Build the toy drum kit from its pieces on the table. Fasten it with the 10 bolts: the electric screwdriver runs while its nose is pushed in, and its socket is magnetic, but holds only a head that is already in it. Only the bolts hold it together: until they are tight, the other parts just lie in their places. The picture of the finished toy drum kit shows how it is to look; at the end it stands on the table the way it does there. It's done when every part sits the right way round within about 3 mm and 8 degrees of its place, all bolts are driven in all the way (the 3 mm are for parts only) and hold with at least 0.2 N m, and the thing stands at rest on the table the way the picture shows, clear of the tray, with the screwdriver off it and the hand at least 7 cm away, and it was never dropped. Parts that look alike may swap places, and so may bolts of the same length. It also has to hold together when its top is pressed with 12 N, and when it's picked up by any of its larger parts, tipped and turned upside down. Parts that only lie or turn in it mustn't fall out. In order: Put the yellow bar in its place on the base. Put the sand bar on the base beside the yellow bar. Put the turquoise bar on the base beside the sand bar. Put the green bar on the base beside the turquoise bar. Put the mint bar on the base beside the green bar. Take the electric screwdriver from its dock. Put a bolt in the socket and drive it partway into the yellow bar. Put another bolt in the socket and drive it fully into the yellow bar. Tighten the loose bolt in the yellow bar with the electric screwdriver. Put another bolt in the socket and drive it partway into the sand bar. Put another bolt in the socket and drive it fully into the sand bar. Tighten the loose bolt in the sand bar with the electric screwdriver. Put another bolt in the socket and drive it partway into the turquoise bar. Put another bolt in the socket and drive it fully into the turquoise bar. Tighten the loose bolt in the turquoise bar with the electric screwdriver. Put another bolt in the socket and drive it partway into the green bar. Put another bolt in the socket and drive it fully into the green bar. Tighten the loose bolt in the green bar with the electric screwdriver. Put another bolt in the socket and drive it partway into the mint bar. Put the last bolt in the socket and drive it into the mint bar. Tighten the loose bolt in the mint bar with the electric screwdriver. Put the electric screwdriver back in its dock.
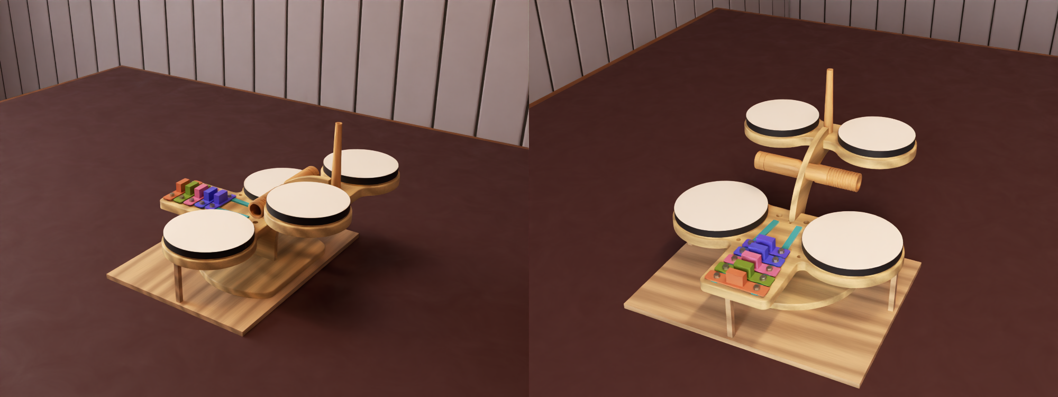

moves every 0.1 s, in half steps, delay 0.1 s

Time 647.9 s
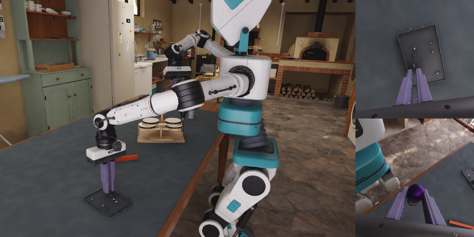C517 R511570538528579445410501457035e533500637 L442634453497600499433498426009e510540432

hold
L500500500
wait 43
L502502496500498500500
L505506494500496500500
L504510495
L502510499
L500508500
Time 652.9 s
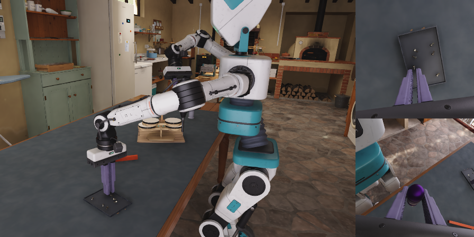C517 R511570538528579445410501457035e533500637 L443636452497600499434498425009e510540432

L500508500
L500506500
L500506500
hold
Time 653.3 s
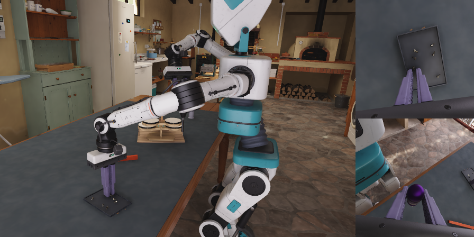C517 R511570538528579445410501457035e533500637 L443637452497600499434498425009e510541432

hold
hold
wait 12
L500500500502498499503
L500500500502498499503
